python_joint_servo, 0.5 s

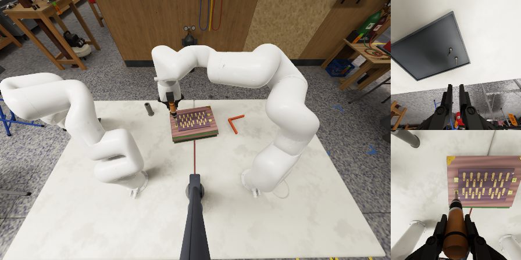R joints 35 16 21 90 -5 75 47, 390 116 278, -1 1 -100, 18 -98 -1, 31. L joints -17 28 -36 118 19 27 -166, 394 791 77, 5 25 -97, -98 20 0, 12. Camera -91 -1 794, 53 -1 -85, -1 -100 0
right.servo_j([0.618, 0.278, 0.364, 1.566, -0.089, 1.310, 0.814])
right.gripper.move(0.031)
left.servo_j([-0.299, 0.495, -0.634, 2.053, 0.338, 0.472, -2.898])
left.gripper.move(0.012)

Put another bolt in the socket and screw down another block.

right.servo_j([0.620, 0.284, 0.364, 1.552, -0.091, 1.333, 0.815])
right.gripper.move(0.000)
left.servo_j([-0.334, 0.485, -0.584, 2.090, 0.308, 0.428, -2.880])
